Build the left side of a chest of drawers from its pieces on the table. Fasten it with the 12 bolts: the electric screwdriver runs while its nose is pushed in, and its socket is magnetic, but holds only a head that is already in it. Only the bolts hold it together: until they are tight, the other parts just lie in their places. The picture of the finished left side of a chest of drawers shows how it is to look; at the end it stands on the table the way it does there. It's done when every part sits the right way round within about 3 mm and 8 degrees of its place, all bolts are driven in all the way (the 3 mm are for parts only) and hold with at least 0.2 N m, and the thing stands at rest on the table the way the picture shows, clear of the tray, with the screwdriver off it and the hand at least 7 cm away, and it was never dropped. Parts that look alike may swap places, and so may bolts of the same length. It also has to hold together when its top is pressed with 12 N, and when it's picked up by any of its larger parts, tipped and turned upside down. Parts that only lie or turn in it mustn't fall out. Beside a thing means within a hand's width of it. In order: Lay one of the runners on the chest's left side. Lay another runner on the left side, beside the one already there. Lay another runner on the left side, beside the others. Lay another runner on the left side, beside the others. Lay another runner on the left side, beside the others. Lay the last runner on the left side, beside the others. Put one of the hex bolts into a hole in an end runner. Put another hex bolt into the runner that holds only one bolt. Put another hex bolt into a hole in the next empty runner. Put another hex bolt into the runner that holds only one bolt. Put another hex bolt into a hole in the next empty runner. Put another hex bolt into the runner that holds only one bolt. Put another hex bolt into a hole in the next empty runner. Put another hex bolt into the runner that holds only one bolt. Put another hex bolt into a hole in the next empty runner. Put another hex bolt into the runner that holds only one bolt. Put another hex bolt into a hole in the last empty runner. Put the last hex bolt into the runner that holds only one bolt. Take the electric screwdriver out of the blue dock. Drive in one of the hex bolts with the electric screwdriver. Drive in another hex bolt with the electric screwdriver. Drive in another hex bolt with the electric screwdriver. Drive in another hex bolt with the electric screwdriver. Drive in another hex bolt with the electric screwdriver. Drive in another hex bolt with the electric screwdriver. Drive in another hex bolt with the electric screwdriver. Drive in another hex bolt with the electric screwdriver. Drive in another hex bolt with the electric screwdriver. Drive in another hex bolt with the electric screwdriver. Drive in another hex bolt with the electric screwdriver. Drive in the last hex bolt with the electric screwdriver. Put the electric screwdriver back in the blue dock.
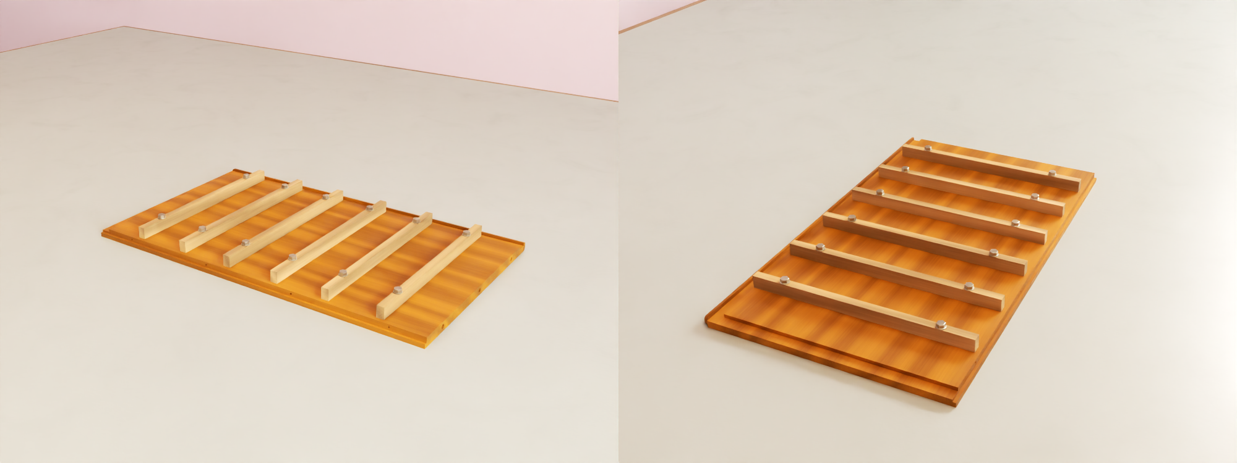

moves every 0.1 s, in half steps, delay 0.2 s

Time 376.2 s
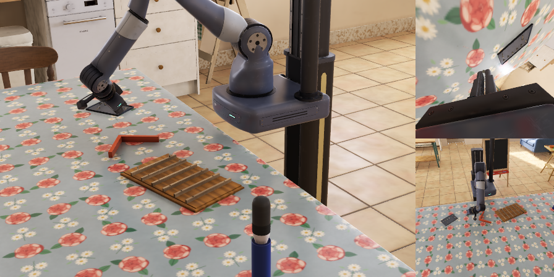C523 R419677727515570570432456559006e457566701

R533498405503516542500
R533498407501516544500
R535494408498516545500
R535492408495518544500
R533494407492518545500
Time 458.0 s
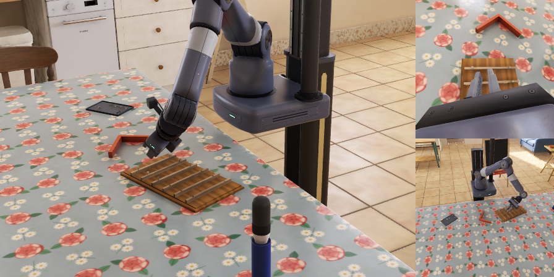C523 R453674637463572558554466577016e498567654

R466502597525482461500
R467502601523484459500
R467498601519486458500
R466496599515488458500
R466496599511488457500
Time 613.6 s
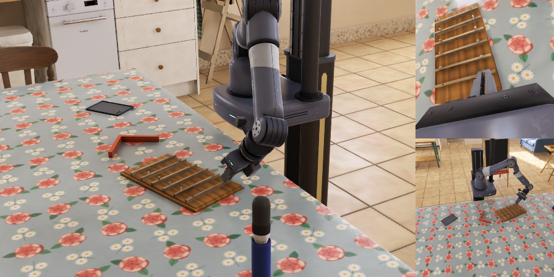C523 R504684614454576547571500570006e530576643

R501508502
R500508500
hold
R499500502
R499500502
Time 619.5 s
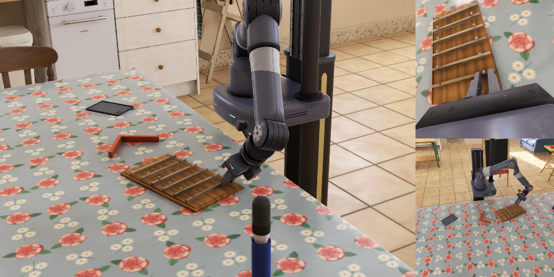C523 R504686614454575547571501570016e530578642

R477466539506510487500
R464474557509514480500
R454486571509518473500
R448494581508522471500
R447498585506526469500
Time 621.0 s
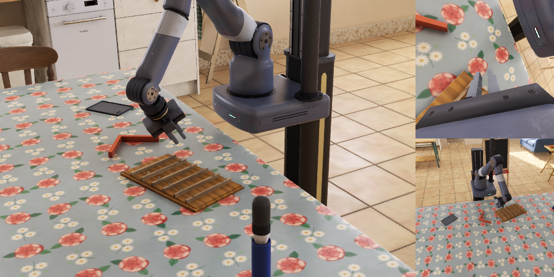C523 R471677666541581542583448519016e480558675

R455498575477544492500
R451500574474544495500
R451500576473542499500
R450498578474542504500
R448496579476542506500
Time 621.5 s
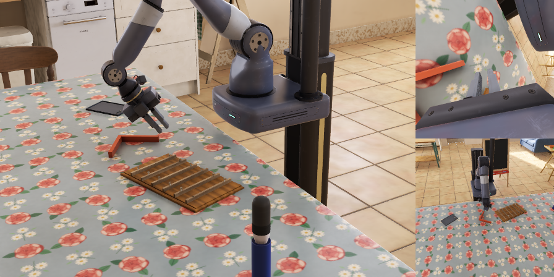C523 R458677687559581502581442497016e464557701

R446496581477540510500
R445496583477538515500
R445496583479536517500
R443498584480536520500
R443500584484532523500
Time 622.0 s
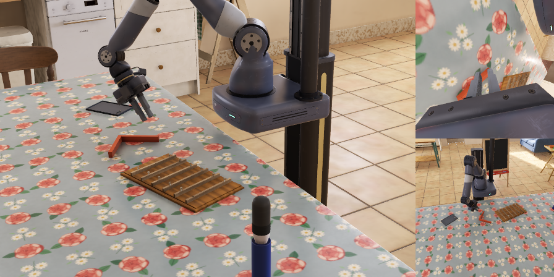C523 R443676709545581462581445479016e461557729

R444500587485530525500
R445500585487528527500
R445498585490526528500
R447498583494524530500
R447500583496522530500
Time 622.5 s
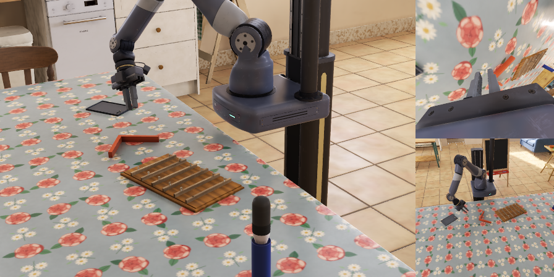C523 R428676733512579440582458462016e464559751

R453500577497518528500
R457504567499516527504
R467514553501512521500
R478526538500508515497
R486530521
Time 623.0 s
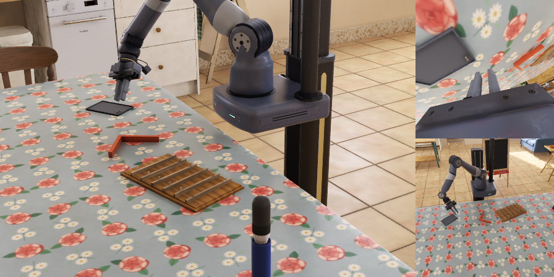C523 R414676755479575437582479447020e467563765

R496530507501502504500
R502522501
R502514499
R501506498
hold
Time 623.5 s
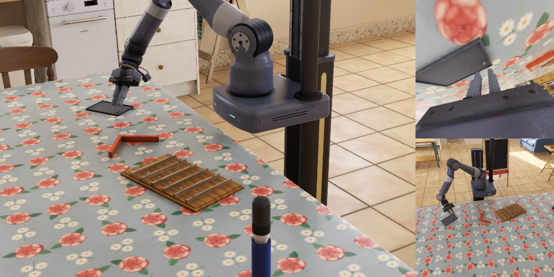C523 R411684761471574439582485444017e465570770

hold
hold
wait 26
R502500499500502500496
R505504495501504498500
R508508494501506498500
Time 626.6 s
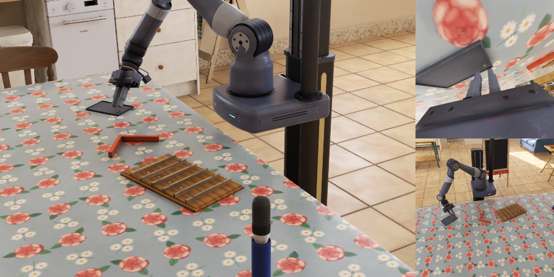C523 R411685761471574439581485444017e465570770

R508510494500506500500
R505510495500504500500
R502510499
R501508498502500501503
hold
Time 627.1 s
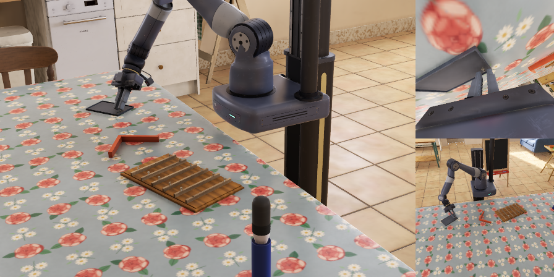C523 R412687760469574440579484440013e465571770

R500500500500500500484
hold
hold
hold
hold
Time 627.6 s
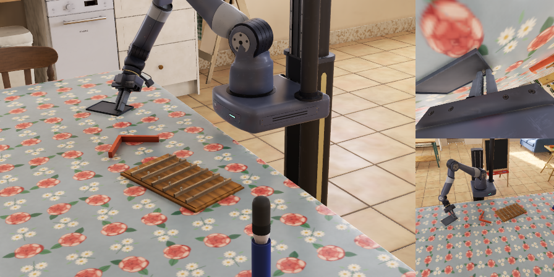C523 R412688760469574440579484440007e465571770

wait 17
R501494498
R501484498
R503472495
R506464491501498498500
R512462476500494494500
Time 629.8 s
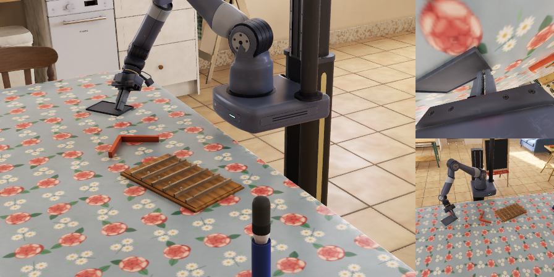C523 R412687760469574440579484440006e465570770

R519466458499488487500
R529474437498480483500
R535486420499476479500
R539494413502472476500
R540496409504468476500
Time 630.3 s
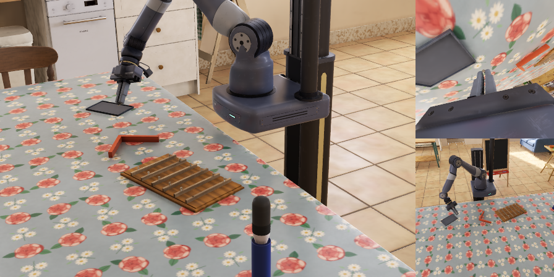C523 R416678751481576438582477448006e467563763

R541498405506466477500
R541498407508466477500
R543496408512464478500
R543494408513464481500
R542492412515462483500
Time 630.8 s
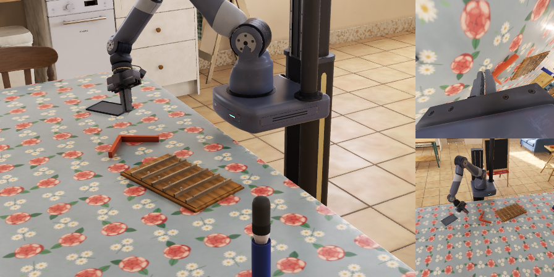C523 R427677726517579441587460471006e461560746

R541492414518460486500
R539494413520458489500
R542496412519458491500
R542496412520458493500
R539494415522460495500
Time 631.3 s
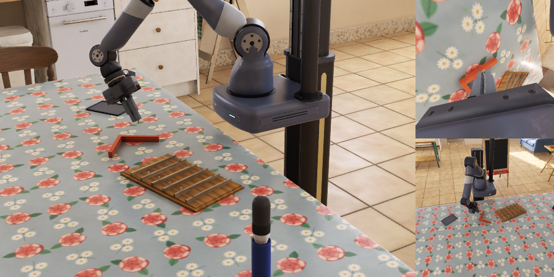C523 R438676698549582470586449499006e459559717

R539496415523460500500
R540498418524460502500
R540496418523460506500
R539496415520462509500
R538496417520462511500
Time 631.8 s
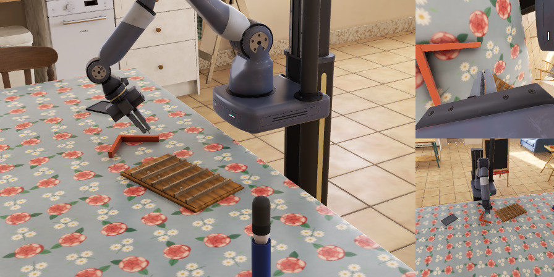C523 R448675677555583506582445518006e464560695

R538496419519464513500
R540496420518466517500
R540496418518466519500
R538498417515468523500
R534500418512470524500
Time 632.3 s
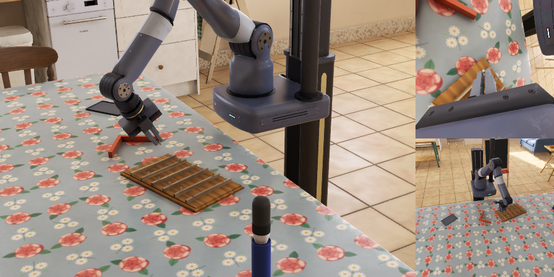C523 R458674653537584539578449536006e477563672

R536498417512472526500
R538496417509474527500
R538496417504476530500
R540496418502478532500
R541496416500480533500
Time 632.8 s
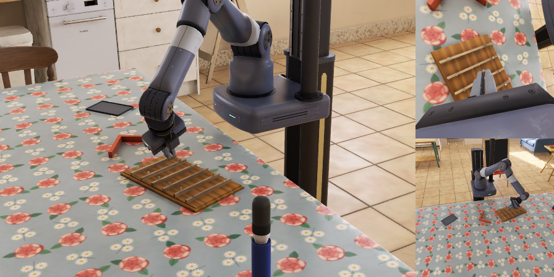C523 R468674630503582556576462552006e494570654

R542494412498482532500
R542496412494486531500
R540500420492488531500
R531510436491490527500
R522520454493492519500
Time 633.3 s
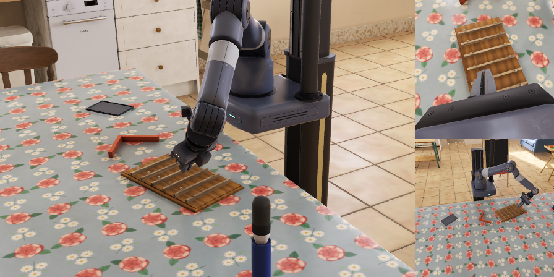C523 R479673605469578554575485565006e512580643

R512526472495496511500
R505530489
R501526498
R499518502
hold
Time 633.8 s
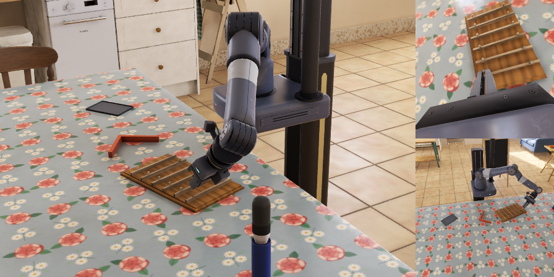C523 R484678593454574548572500569006e519591637

R501502502
hold
hold
R499498502
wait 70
R499500502
R499508504
R499514504
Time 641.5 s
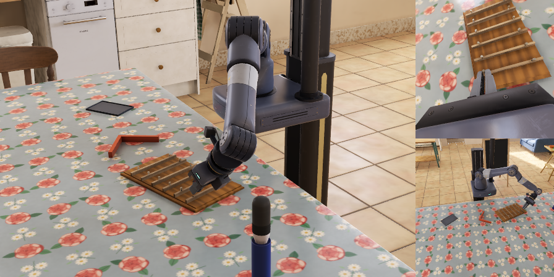C523 R484681593454575548572500569006e519593637

hold
hold
hold
hold
hold
